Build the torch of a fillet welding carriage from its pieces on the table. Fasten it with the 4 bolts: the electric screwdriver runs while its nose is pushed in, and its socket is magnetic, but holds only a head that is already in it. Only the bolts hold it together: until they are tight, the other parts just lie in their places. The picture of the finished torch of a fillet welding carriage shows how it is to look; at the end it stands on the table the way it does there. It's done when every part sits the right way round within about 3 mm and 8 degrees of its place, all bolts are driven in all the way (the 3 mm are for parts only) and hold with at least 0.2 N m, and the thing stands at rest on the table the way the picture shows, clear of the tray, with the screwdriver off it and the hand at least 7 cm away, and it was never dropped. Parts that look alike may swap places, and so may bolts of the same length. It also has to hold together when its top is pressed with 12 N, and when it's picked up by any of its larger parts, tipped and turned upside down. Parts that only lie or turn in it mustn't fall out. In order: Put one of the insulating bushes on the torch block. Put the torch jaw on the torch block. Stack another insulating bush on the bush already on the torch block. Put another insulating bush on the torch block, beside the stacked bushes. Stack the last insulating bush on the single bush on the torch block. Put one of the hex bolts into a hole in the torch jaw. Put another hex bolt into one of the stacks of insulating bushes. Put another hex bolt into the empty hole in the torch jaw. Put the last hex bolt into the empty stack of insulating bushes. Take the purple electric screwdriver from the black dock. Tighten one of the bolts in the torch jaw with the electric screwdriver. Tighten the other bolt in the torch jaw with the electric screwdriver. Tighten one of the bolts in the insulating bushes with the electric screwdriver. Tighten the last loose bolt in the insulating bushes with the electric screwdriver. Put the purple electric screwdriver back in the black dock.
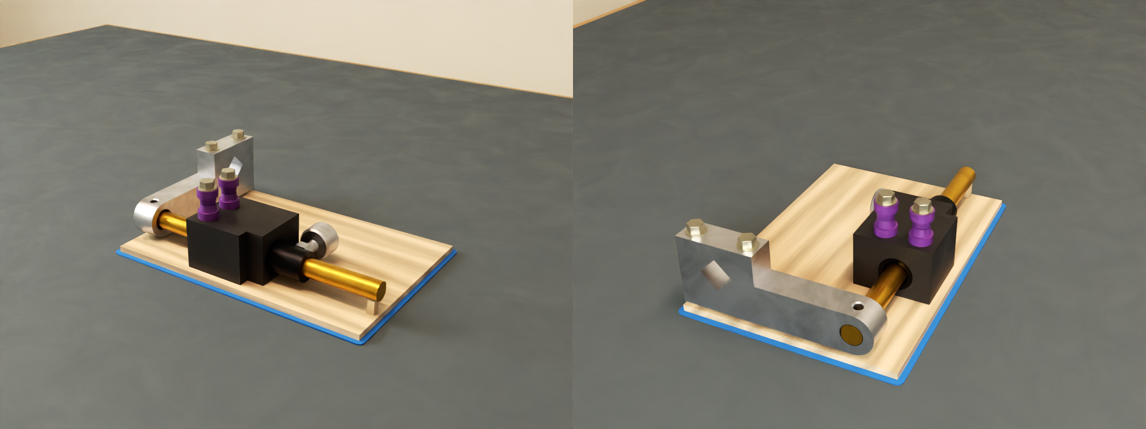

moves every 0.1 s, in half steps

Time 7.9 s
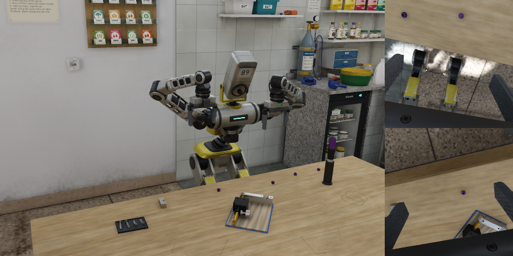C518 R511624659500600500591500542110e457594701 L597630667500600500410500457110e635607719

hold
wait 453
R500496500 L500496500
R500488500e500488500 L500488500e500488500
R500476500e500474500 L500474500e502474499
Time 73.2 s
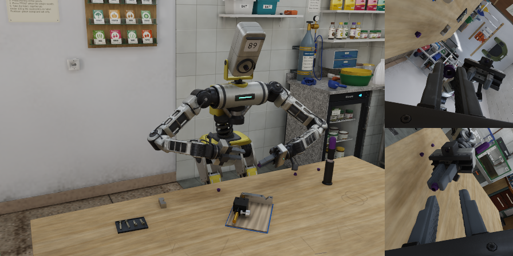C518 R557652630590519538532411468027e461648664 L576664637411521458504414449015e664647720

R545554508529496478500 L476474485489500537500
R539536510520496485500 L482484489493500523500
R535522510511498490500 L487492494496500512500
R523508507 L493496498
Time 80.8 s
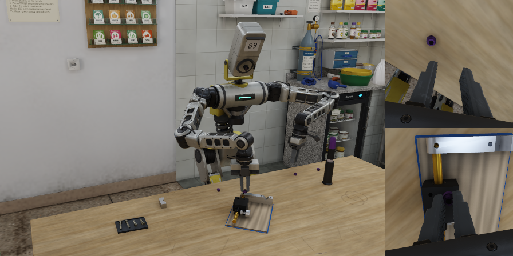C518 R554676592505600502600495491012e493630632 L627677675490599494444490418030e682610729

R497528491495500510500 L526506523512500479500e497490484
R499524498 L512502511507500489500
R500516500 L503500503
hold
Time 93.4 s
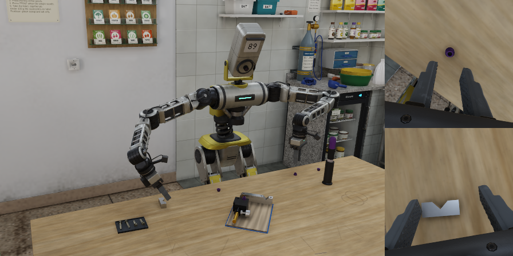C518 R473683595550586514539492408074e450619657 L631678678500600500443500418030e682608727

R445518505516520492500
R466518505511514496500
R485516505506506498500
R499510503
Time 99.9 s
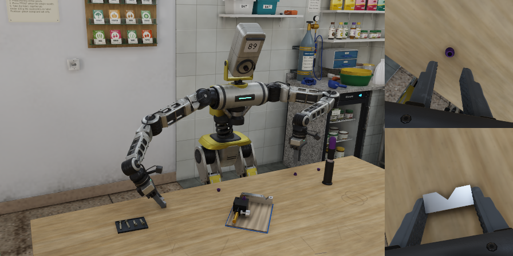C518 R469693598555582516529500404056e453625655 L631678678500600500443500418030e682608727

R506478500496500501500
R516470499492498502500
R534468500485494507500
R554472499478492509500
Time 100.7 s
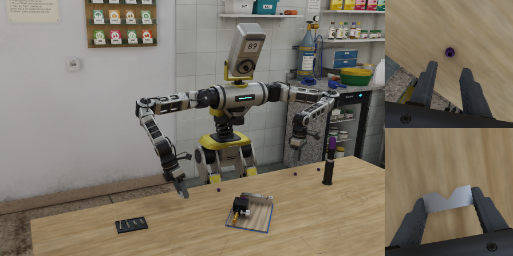C518 R494684598536593492545475414056e444607663 L631678678500600500443500418030e682608727

R604488502461480523500
R606484503464480526500
R606482503465482528500
R604482504463482529500
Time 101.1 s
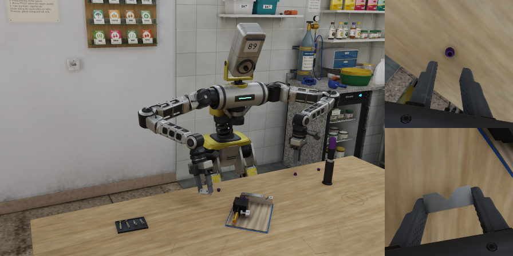C518 R515681599522594473561465429056e448617659 L631678678500600500443500418030e682608727

R601484500464482531500
R600484497466484532500
R601482499467484534500
R601480500468484536500
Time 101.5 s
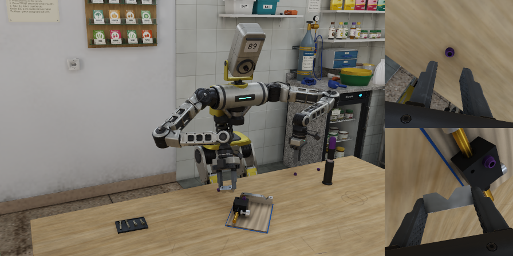C518 R537677599505588452578466447056e466637648 L631678678500600500443500418030e682608727

R602482502469484535500e623532445
R602484504472484537500e624498440
R602484504473486538500e630476440
R602484504473486538500e637462449
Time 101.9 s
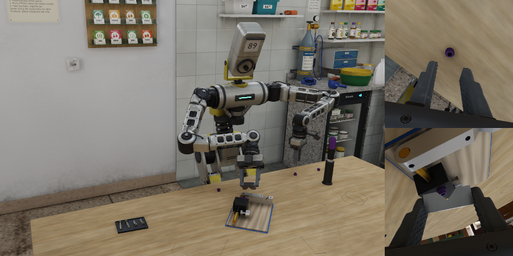C518 R563673600487572431592483464056e494639635 L631678678500600500443500418030e681608727

R592488504476488535500e627458464
R573496505480492530500e609460481
R552514504488494521500e580472495
R535528503494496515500e555484501
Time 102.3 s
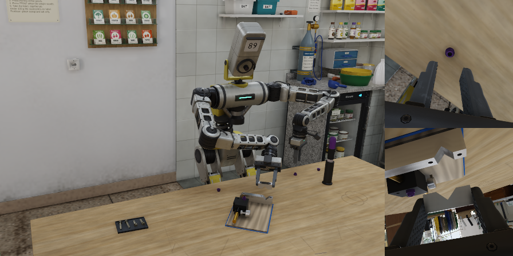C518 R577674601477558422596498471056e518631631 L631678678500600500443500418030e681608727

R518538503498498507500e534492501
R506538500e519494500
R500530500
R500520500e506494500
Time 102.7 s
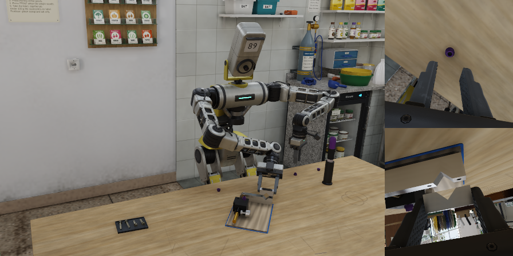C518 R579681601477557421596499471056e523629631 L631678678500600500443500418030e681608727

R500512500
hold
hold
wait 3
R500500500498500501500
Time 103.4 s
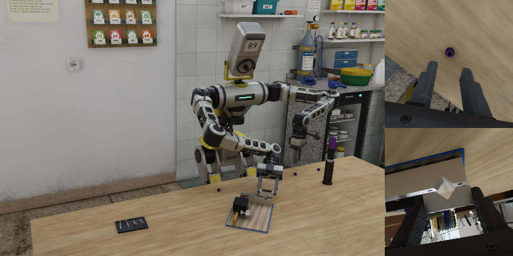C518 R579682601477557421596499471056e524629631 L631678678500600500443500418030e681608727

hold
hold
hold
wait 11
R499502503e501492497
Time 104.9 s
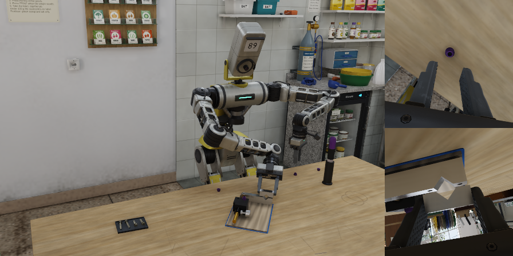C518 R579682601477557421596499471056e524629631 L631678678500600500443500418030e681608727

R499504503
R498504501e503488497
R498504501
R498504501e505488496
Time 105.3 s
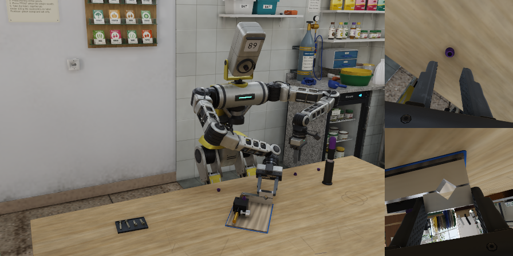C518 R578683601477557421596499471056e525627630 L631678678500600500443500418030e681608727

R498506501
hold
hold
hold
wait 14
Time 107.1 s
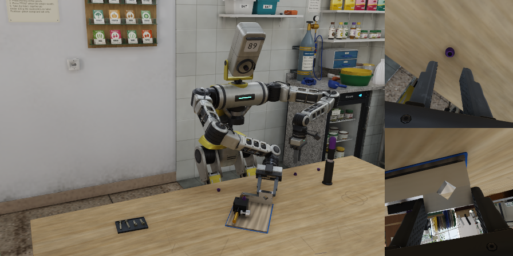C518 R578684601477557421596499471056e526626630 L631678678500600500443500418030e682608727

R501502497e504490499
hold
Re506486498
hold
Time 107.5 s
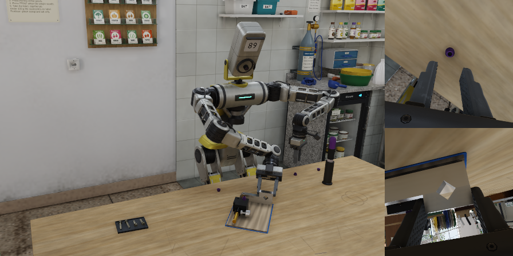C518 R578684601477557421596499471056e527624630 L631678678500600500443500418030e681608727

hold
hold
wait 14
R499502498500500500515
R499502498500500500512
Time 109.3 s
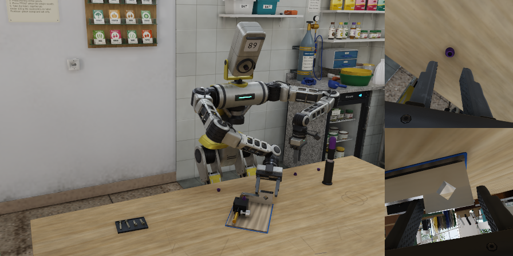C518 R578684601476557421596500471071e527623630 L631678678500600500443500418030e681608727

hold
R500500500
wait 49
R501500502 L500502500
R502496506e506488498 L500510500
